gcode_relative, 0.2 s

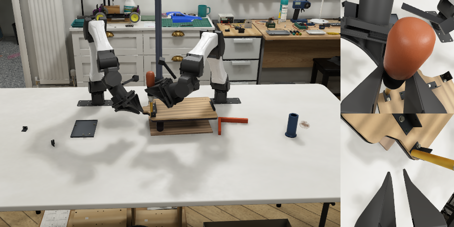R 375 -90 108, 23 55 -80, 33 73 60, 17. L 386 -49 211, -33 -82 -46, -93 36 3, 29. Camera 1876 -40 835, -90 5 -44, 5 100 0

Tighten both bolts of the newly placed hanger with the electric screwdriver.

T2 G91 G1 X0.0 Y0.0 Z0.0 A0.1 B0.2 C0.1 S19.2
